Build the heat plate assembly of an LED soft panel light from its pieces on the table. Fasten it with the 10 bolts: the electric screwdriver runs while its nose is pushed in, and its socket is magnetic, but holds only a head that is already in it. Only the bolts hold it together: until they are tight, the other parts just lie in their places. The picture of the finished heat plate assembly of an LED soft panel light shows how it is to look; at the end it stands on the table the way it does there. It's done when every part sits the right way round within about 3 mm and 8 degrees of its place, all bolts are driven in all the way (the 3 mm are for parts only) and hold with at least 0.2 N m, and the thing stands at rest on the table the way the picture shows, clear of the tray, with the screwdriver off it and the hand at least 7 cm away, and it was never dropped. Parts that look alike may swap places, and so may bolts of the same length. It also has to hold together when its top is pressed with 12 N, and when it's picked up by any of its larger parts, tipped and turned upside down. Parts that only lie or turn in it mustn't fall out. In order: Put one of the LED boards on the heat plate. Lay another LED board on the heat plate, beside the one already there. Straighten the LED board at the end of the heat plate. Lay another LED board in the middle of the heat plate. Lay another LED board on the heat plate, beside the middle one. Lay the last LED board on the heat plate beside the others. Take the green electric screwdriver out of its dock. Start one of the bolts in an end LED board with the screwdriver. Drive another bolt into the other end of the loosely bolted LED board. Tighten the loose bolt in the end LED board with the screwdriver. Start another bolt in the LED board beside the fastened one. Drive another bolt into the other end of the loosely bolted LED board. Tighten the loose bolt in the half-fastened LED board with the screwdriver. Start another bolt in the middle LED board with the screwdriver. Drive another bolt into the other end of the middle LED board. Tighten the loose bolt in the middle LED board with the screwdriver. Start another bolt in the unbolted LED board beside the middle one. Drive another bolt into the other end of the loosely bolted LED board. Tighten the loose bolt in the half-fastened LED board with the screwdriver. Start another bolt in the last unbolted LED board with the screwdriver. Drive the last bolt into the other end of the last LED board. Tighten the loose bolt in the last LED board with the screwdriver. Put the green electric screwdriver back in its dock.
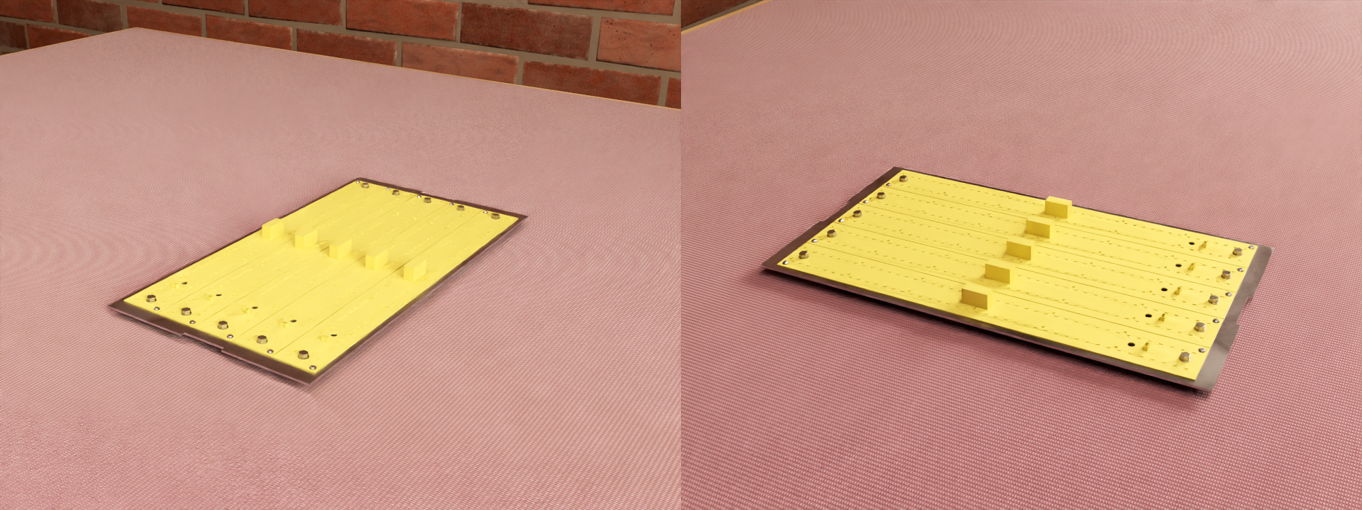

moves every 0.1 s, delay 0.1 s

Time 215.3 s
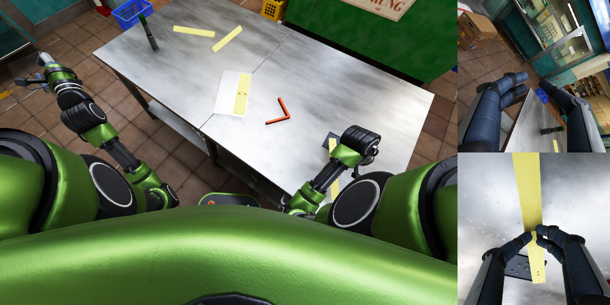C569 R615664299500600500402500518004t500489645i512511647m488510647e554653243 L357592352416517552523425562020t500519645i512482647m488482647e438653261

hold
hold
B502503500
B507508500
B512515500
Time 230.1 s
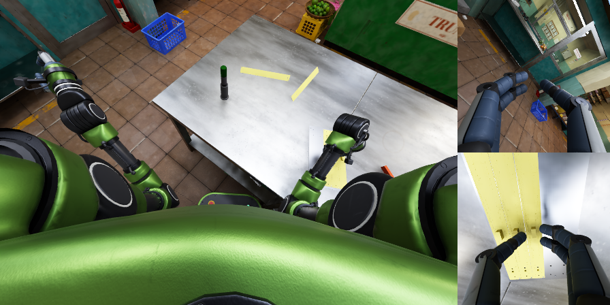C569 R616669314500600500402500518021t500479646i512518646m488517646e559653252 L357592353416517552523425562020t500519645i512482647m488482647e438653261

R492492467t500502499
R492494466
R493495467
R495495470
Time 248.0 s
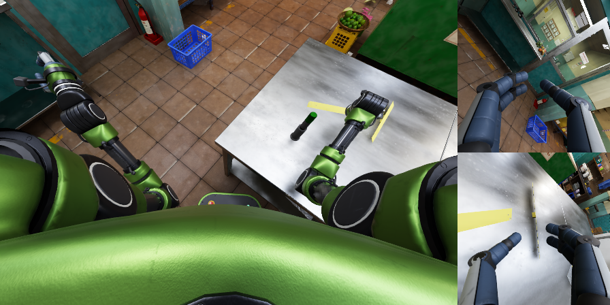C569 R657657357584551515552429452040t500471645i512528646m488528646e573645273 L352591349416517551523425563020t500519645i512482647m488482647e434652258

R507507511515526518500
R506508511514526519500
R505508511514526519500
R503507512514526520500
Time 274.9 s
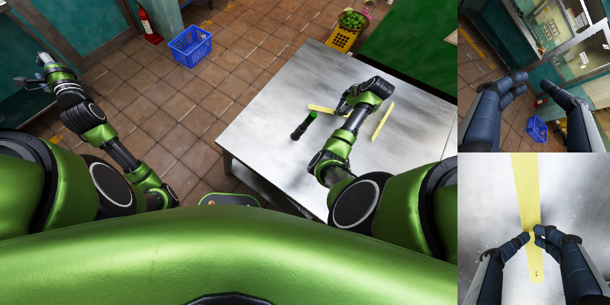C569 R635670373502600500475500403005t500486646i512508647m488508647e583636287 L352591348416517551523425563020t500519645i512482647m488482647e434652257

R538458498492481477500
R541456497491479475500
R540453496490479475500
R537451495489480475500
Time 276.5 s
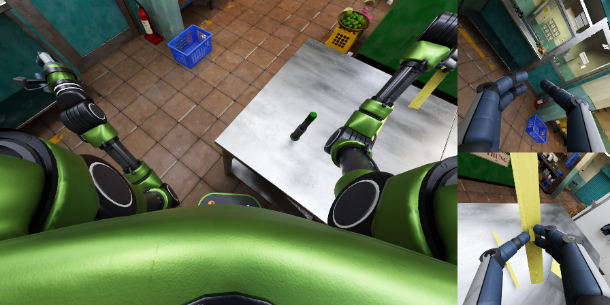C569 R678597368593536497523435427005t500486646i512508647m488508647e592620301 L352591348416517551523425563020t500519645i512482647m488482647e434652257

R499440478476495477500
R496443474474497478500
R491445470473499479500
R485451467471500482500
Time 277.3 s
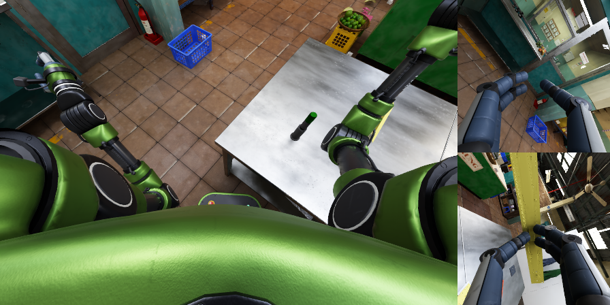C569 R673561349599488500488402482005t500486646i512508647m488507647e589620303 L352591348416517551523425563020t500519645i512482647m488482647e434652257

R472502470467500495500
R473512475466498498500
R475520480466496501500
R476527485467494503500
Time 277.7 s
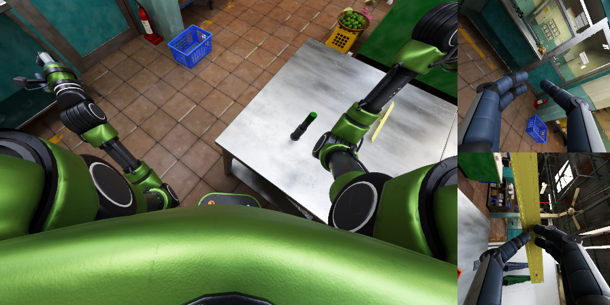C569 R664560338598481507480404520005t500486646i512508647m488507647e584627299 L352591348416517551523425563020t500519645i512482647m488482647e434652258

R478532488468493505500
R480537491468491507500
R483542494469489508500
R484545496470487509500
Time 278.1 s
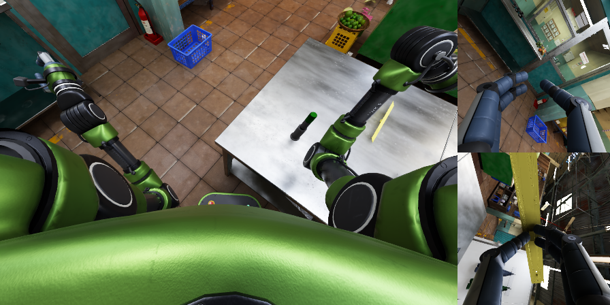C569 R656570334597490521480418554005t500486646i512508647m488507647e578635292 L352591348416517551523425563020t500519645i512482647m488482647e434652258

R485547497470486509500
R484547497471486510500
R484547497471485510500
R482548496472484511500
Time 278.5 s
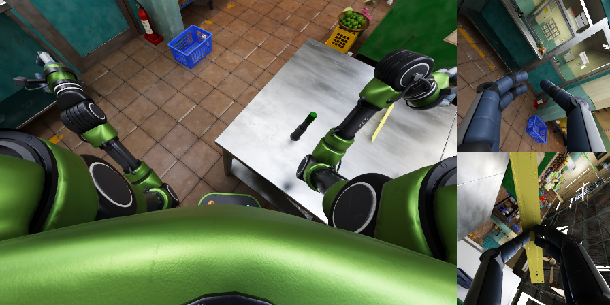C569 R651584334593508535477437574005t500486646i512508647m488507647e573641283 L352591348416517551523425563020t500519645i512482647m488482647e434652258

R480549494472483511500
R479548492473483511500
R479547491473482511500
R478547491474481512500
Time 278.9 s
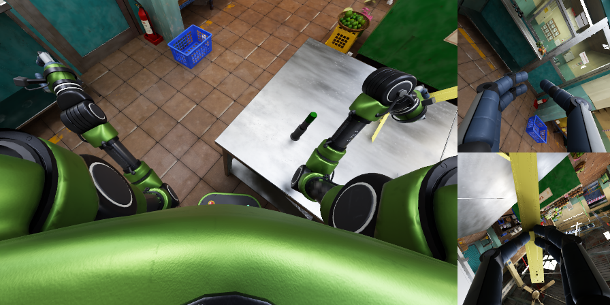C569 R644604332582535546466464587005t500486646i512508647m488507647e568646275 L352591349416517551523425563020t500519645i512482647m488482647e434652258

R477548491474481512500
R474548490475480512500
R472548488475480512500
R472545485475479512500
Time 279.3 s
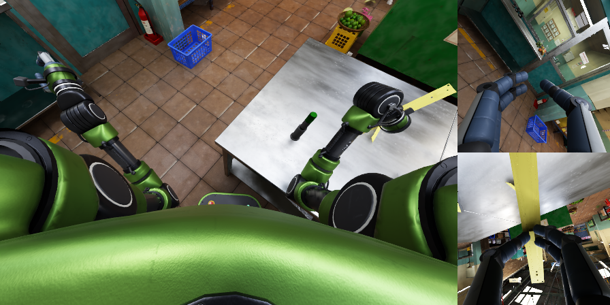C569 R636621330565560548450486585004t500486646i512508647m488507647e564649267 L352591349416517551523425563020t500519645i512482647m488482647e434652258

R473543482476479512500
R473541479476479512500
R473541476477478512500
R472540474478478512500
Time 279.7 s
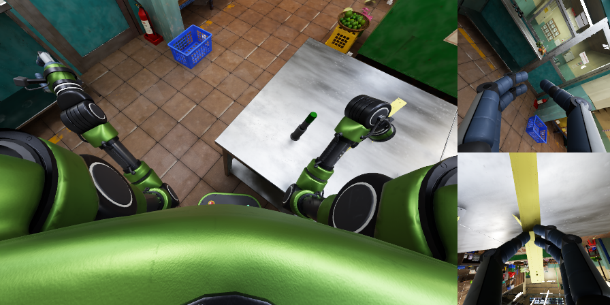C569 R627635325547578542433500575004t500486646i512508647m488507647e560651258 L352591349416517551523425563020t500519645i512482647m488482647e434652258

R471537474479478512500
R471533474480479512500
R472529473481479511500
R475527473482480510500
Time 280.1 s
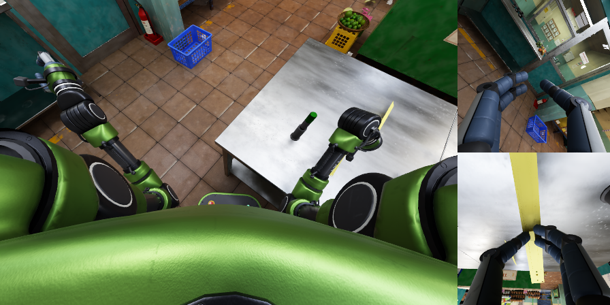C569 R617649316526592529416507554004t500486646i512508647m488507647e555652250 L352591349416517551523425563020t500519645i512482647m488482647e434652258

R478526473484481510500
R481523475486483509500
R485518477488485508500
R488513481490488507500
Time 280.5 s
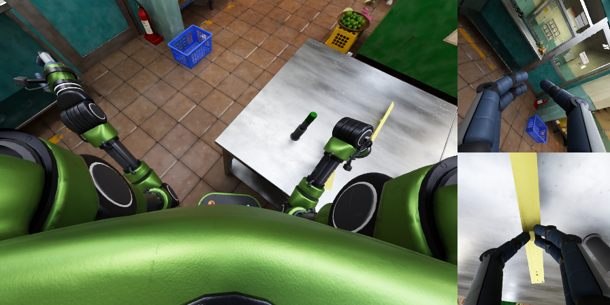C569 R607659306508599511404504529004t500486646i512508647m488507647e551653242 L352591349416517551523425563020t500519645i512482647m488482647e434652258

R490510485492490505500
R493507490495493504500
hold
hold
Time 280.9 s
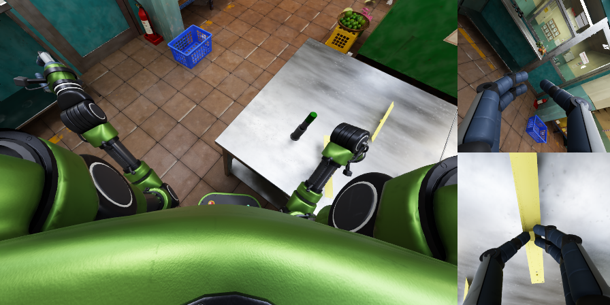C569 R603664300501600501401500516004t500486646i512508647m488507647e549653238 L352591349416517551523425563020t500519645i512482647m488482647e434652258

hold
hold
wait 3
B498496500
B493490499
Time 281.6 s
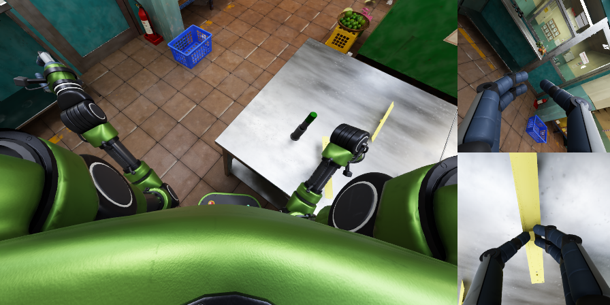C569 R603664300500600500401500515004t500486646i512508647m488507647e549653238 L352591349416517551523425563020t500519645i512482647m488482647e434652258

B487481499
R502500497500500500500 B482473499
B477466499
B473460498
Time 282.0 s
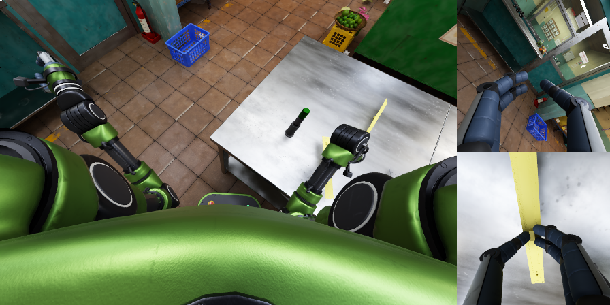C568 R611663299500600500402500517004t500486646i512508647m488507647e554652240 L361591354417517553524425562020t500519645i512482647m488482647e439652262

B469454497
B466449497
B463445497
B461443497
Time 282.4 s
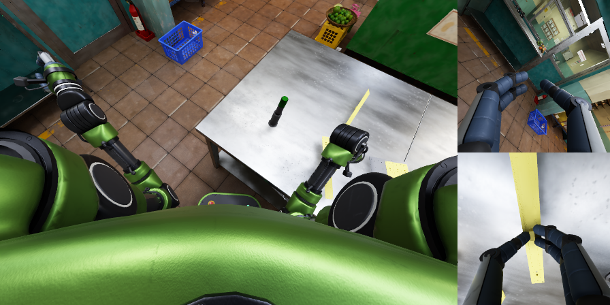C569 R609664296500600500401500517004t500486646i512508647m488507647e551653238 L359592350417517553524425562020t500519645i512482647m488482647e436652260

B460442497
B461441497
B462442498
B463445498
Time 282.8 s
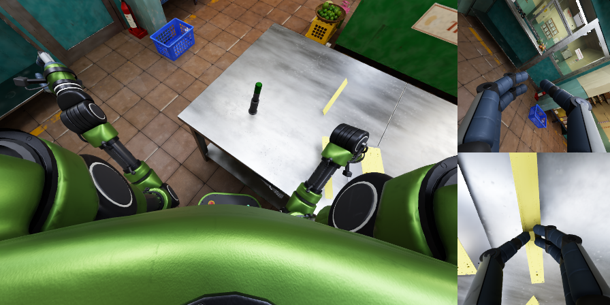C569 R611666298500600500402500517004t500486646i512508647m488507647e553654240 L361593353417517553524425562020t500519645i512482647m488482647e438654262

B464448497
B467452497
B471457498
B476464498
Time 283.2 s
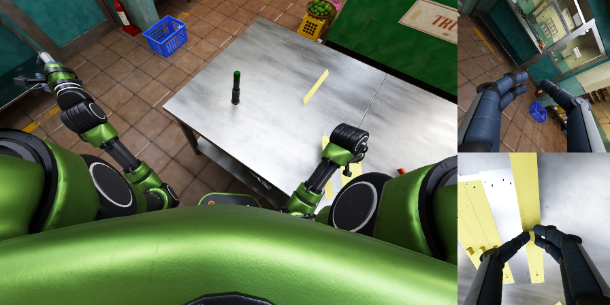C569 R608661301500600500401500516004t500486646i512508647m488507647e551650242 L357588353416517552523425562020t500519645i512482647m488482647e436649263

B481471498
B486478499
B491486500
hold
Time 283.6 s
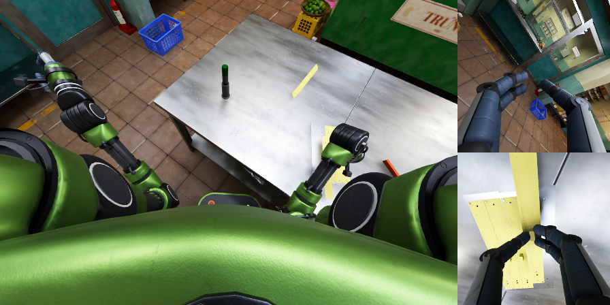C569 R604665296500600500401500516004t500486646i512508647m488507647e548654236 L354592348416517552523425562020t500519645i512482647m488482647e433653257

hold
hold
hold
hold
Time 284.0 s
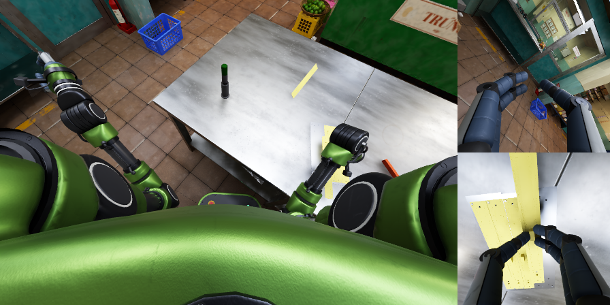C569 R604665296500600500401500516004t500486646i512508647m488507647e550654235 L353593348416518552523425562020t500519645i512482647m488482647e435653256

hold
hold
hold
hold
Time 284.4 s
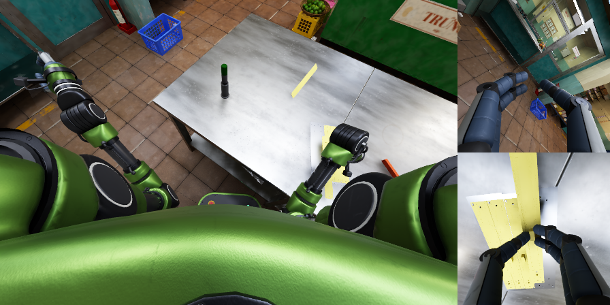C569 R604665296500600500401500516004t500486646i512508647m488507647e549654235 L353592348416517552523425562020t500519645i512482647m488482647e434653256

hold
hold
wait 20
Ri500499500
hold
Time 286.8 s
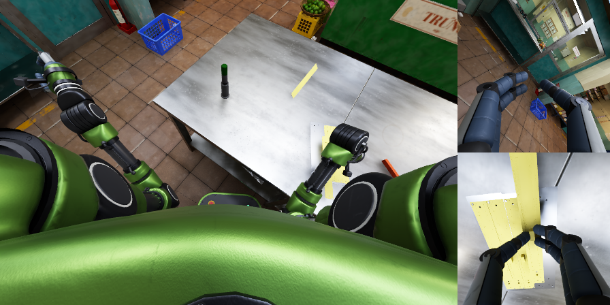C569 R604665296500600500401500516004t500486646i512508647m488507647e549654235 L353592348416517552523425562020t500519645i512482647m488482647e434653256

R500500500
R501501507i500498499m500499500
R503502516
R505504525
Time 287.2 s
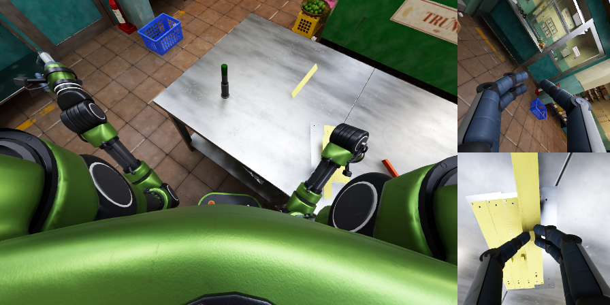C569 R604665297500600500401500516005t500486646i512508647m488508647e549654235 L353592348416517552523425562020t500519645i512482647m488482647e434653256

R506505530t500502499m500498499
R506506531
R506507531
R506508529501499500500
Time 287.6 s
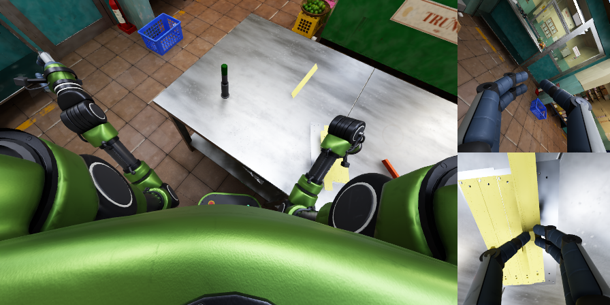C569 R605667306500600499401500516004t500486645i512508647m488508647e553654243 L353592348416517552523425562020t500519645i512482647m488482647e434653256

R506510527
R504512519
R502513511
R500511504
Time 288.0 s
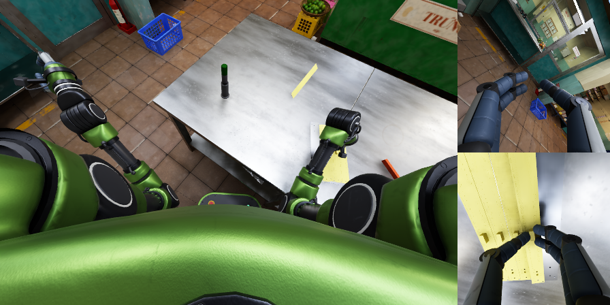C569 R607670315500600500401500515004t500486645i512508647m488507647e556653249 L353592348416517552523425562020t500519645i512482647m488482647e434653256

hold
hold
hold
hold
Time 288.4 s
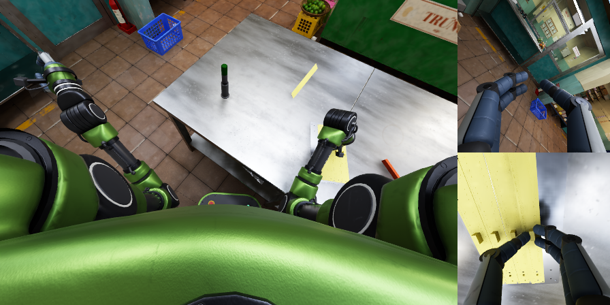C569 R607673317500600500401500515004t500486645i512508647m488507647e556653249 L353592348416517552523425562020t500519645i512482647m488482647e434653256

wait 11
R500499499
R499499499500501500500
R499498499500502500500
hold
hold
hold
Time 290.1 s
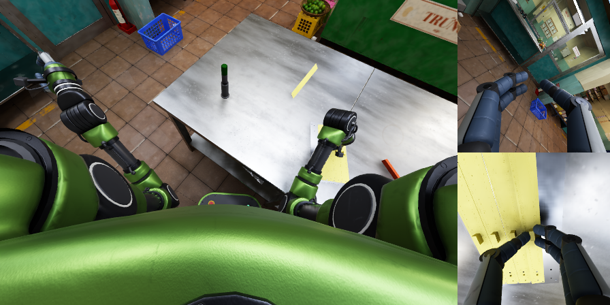C569 R607673317500600500401500517004t500486645i512508647m488507647e556653249 L353592348416517552523425562020t500519645i512482647m488482647e434653256

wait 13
R499500500500499500500
R499501500
R499502500
R500503499
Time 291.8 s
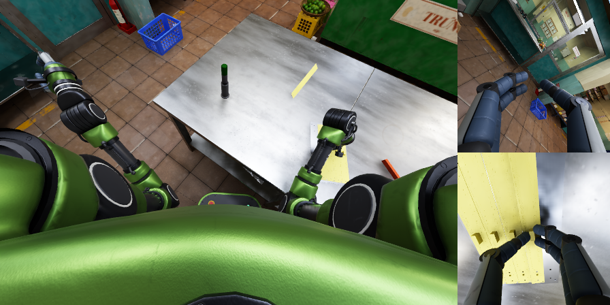C569 R607673317500600500401500516004t500486645i512508647m488507647e556653249 L353592348416517552523425562020t500519645i512482647m488482647e434653256

R500503499
hold
hold
hold
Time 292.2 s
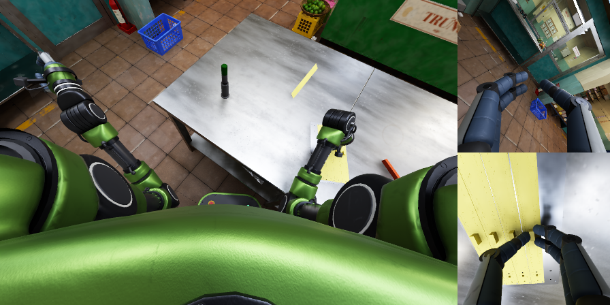C569 R607674317500600500401500516004t500486645i512507647m488507647e556653248 L353592348416517552523425562020t500519645i512482647m488482647e434653256

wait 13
Rt500501500i500499500m500499500
R500500499t500499500i500501500m500501500
Rt500498500i500502500m500502500
Rt500497500i500503500m500503500
Rt500496500i500504500m500504500
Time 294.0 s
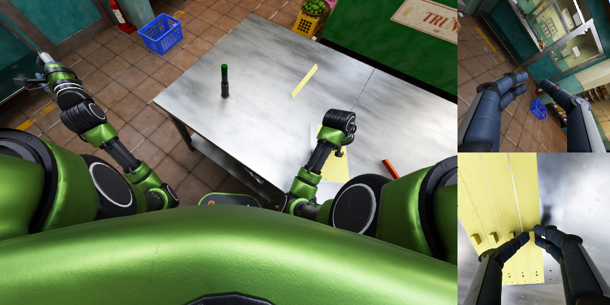C569 R607674317500600500401500516007t500485645i512508647m488508647e556653249 L353592348416517552523425562020t500519645i512482647m488482647e434653256

Rt500494500i500509500m500509500
Rt500497500
Rt500501500i500505500
Rt500502500m500502500
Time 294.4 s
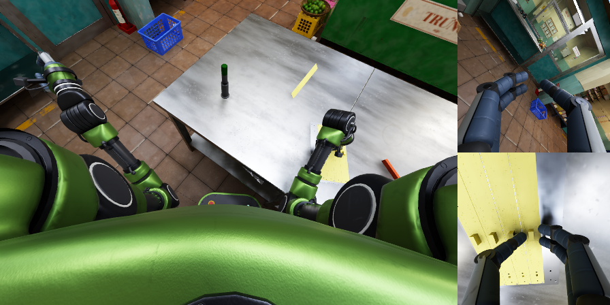C569 R607674317500600500401500516019t500480645i512516646m488516647e556653248 L353592348416517552523425562020t500519645i512482647m488482647e434653256

R500499500
R500493499
R500485497
R499481488
R498483479
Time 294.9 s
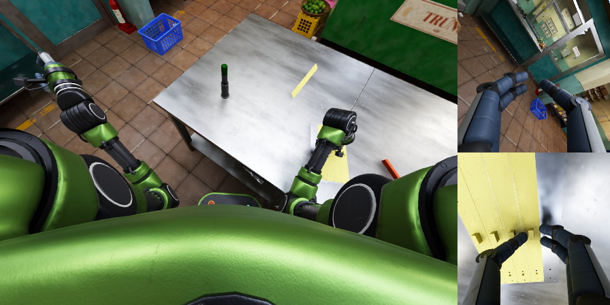C569 R607672317500600500401500516018t500482645i512517647m488517647e556653249 L353592348416517552523425562020t500519645i512482647m488482647e434653256

R497488471
R496491467
R496492467
R495493467
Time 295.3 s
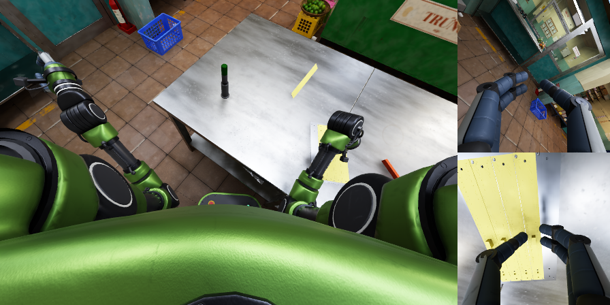C569 R606667309500600500401500516018t500482645i512517647m488517647e554654244 L353592348416517552523425562020t500519645i512482647m488482647e434653256

R496494470
R498495475
R500497483
R500498491
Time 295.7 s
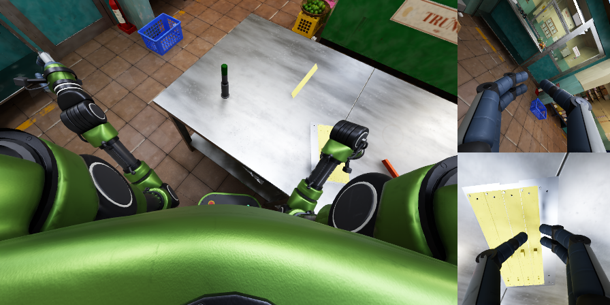C569 R605665299500600500401500516018t500482645i512517647m488517647e550654237 L353592348416517552523425562020t500519645i512482647m488482647e434653256

hold
hold
hold
hold
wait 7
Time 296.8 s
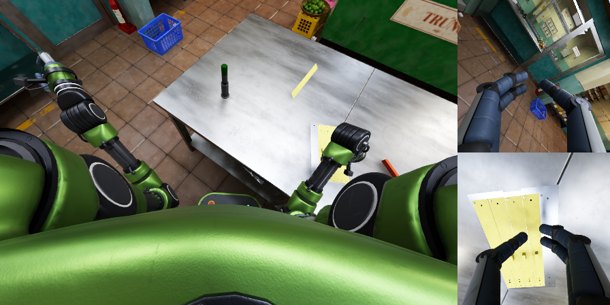C569 R605664296500600500401500516018t500482645i512517647m488517647e550654236 L353592348416517552523425562020t500519645i512482647m488482647e434653256

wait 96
R504499498t500493500i500507500m500507500
R514496494500503500500t500489500i500511500m500511500
R525492490500507500500
R537488485500511500500
R546485482500513500500m500502500
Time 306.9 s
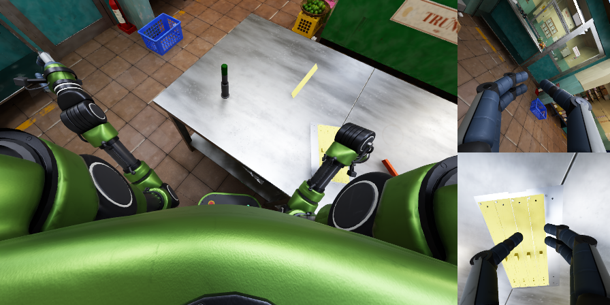C569 R608663295500600500402500519036t500473645i512526647m488526647e551654238 L353592348416517552523425562020t500519645i512482647m488482647e434653256

R553481481500515500500
R558479481500516499500
R559478481500516499500
R559479480500517499500
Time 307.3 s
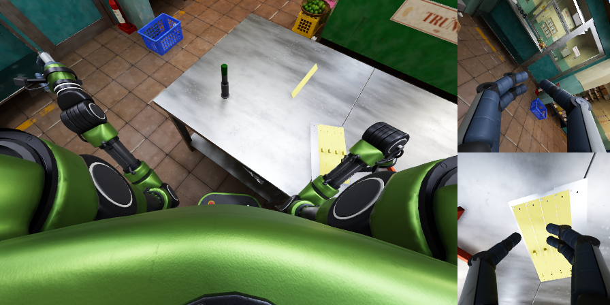C569 R623659290499600500406499533040t500471645i512528647m488528647e559653247 L353592348416517552523425562020t500519645i512482647m488482647e434653256

R558478480499517499500
R557478480499517499500
R557478481499516500500
R557478481500516500500
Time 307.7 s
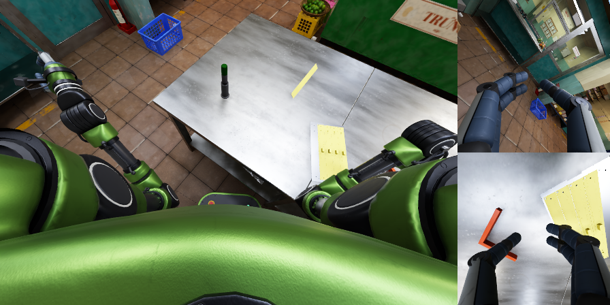C569 R645650283500600500415500553040t500471645i512528647m488528647e575650255 L353592348416517552523425562020t500519645i512482647m488482647e434653256

R558477481500516499500
R558477480500517499500
R559476479500517499500
R559476479500517499500
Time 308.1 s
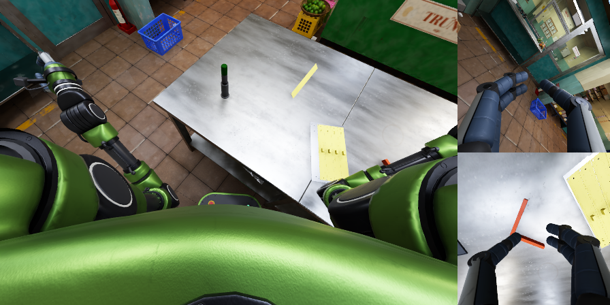C569 R662644278499600500425500566040t500471645i512528647m488528647e593642260 L353592348416517552523425562020t500519645i512482647m488482647e434653256

R558476480500516499500
R556476481500516499500
R554476481500516499500
R552477482500516499500
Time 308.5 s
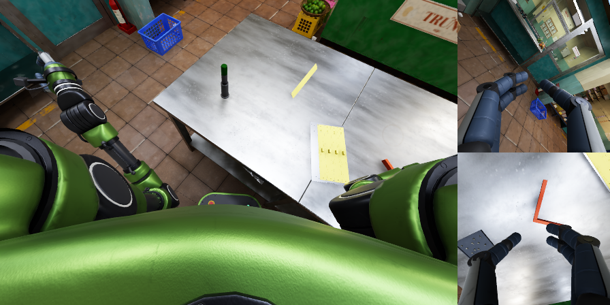C569 R685635270499600500442499581040t500471645i512528647m488528647e610631261 L353592348416517552523425562020t500519645i512482647m488482647e434653256

R548478483500514499500
R543481486500512499500
R535485488500510499500
R526490491500507499500
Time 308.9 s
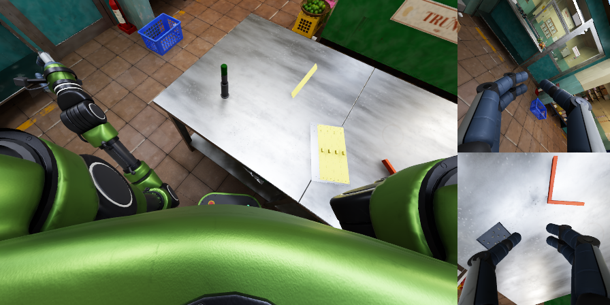C569 R702628265499600500457500590040t500471645i512528647m488528647e624617260 L353592348416517552523425562020t500519645i512482647m488482647e434653256

R515494494500504499500
hold
hold
hold
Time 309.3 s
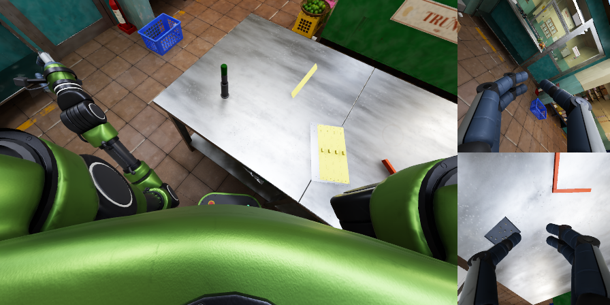C569 R709626263500600500463500593040t500471645i512528647m488528647e629610260 L353592348416517552523425562020t500519645i512482647m488482647e434653256

hold
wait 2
B503503504
B510513515
B519527530
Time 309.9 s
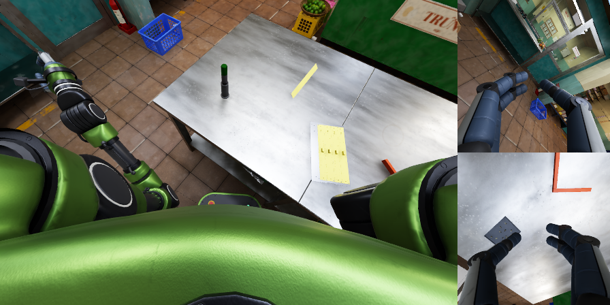C569 R709626263500600500463500593040t500471645i512528647m488528647e628610261 L353592348416517552523425562020t500519645i512482647m488482647e433653256

B526538542
B528542547
B526539543
B520529533
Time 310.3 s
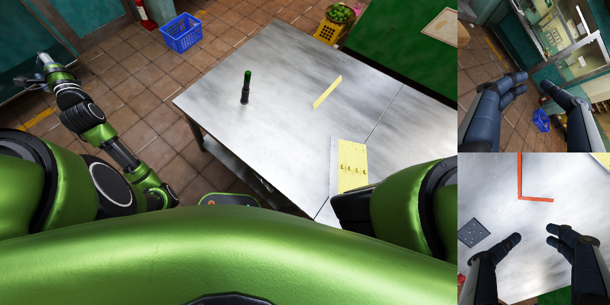C569 R710622270500600500463500593040t500471645i512528647m488528647e626607271 L354588355416517552523425562020t500519645i512482647m488482647e432649264

B511515518
B507508511
B513512518
B524524532
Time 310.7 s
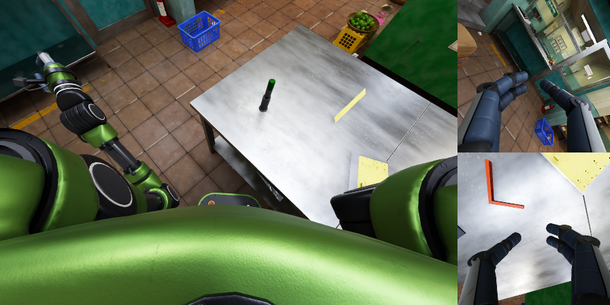C569 R715624267500600500463500593040t500471645i512528647m488528647e634609264 L358591352416517552523425562020t500519645i512482647m488482647e439652260

B533534543
B536537546
B533534543
B524525532
